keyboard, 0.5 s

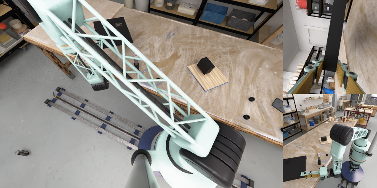R -320 611 689, -17 0 99, 1 100 0, 38. Base. Head 0 65. Camera 803, 0 91 42, 100 0 0

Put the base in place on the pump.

> d58 r69 w49 x37
